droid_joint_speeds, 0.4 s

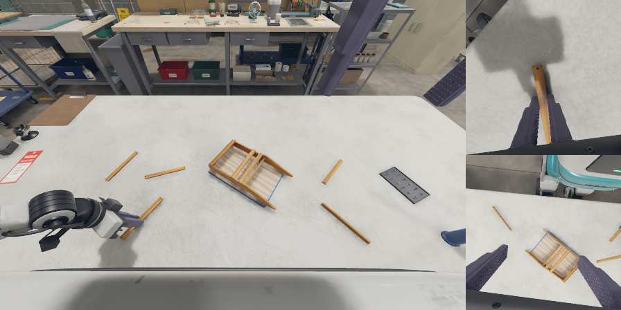R joints 135 45 -87 104 -46 110 -107, 324 -183 494, 0 6 -100, 6 100 6, 128. L joints 54 87 -96 129 -125 49 -161, 297 338 19, 17 -11 -98, 55 83 0, 16. Torso joints 389. Base. Head 0 52. Camera 145 0 591, 62 0 -79, 0 -100 0

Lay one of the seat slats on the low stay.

[-0.27, 0.46, -0.06, 0.36, 0.01, -0.72, 0.55, 0.62, 0.21, 0.18, 0.29, 0.19, 0.77, 0.12, 0.19, 0.91, 0.001, 0.000, 0.000, 0.000, 0.00, 0.00]
